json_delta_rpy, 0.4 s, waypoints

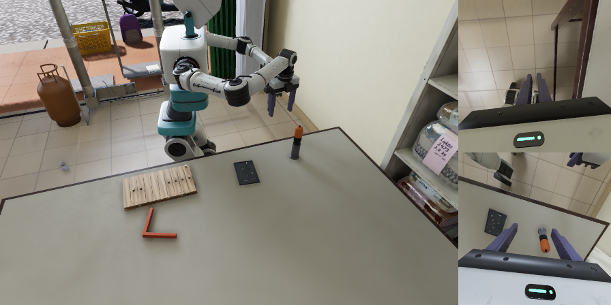R 470 -274 998, -1 0 -100, 93 36 -1, 92. L 481 -22 839, 1 1 -100, 31 -95 0, 14. Base. Camera 162 -1407 1761, 4 75 -66, 100 -7 -2

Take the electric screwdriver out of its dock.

{"right": {"position": {"x": 55.9, "y": -61.6, "z": 0.9}, "rotation": {"roll": -0.1, "pitch": -0.7, "yaw": -40.1}}, "left": {"position": {"x": 0.1, "y": 0.1, "z": -0.3}}}
